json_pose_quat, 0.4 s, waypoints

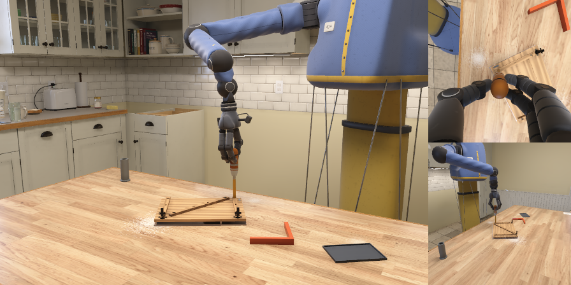R 679 -26 193, -4 9 -99, 87 49 1, 18, tips 0 -25 175, 15 19 177, -15 13 176. Base. Camera 1497 1141 523, -52 -83 -19, -85 53 0
{"arm": {"position": [0.679, -0.026, 0.193], "rotation": [0.040, -0.503, -0.863, -0.030], "gripper": 0.018, "thumb": [0.000, -0.025, 0.175], "index": [0.015, 0.019, 0.177], "middle": [-0.015, 0.013, 0.176]}, "base": [0.000, 0.000, 0.000]}

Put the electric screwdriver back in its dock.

{"arm": {"position": [0.678, -0.026, 0.196], "rotation": [0.037, -0.545, -0.837, -0.030], "gripper": 0.003, "thumb": [0.000, -0.005, 0.167], "index": [0.015, -0.006, 0.166], "middle": [-0.015, 0.007, 0.174]}}
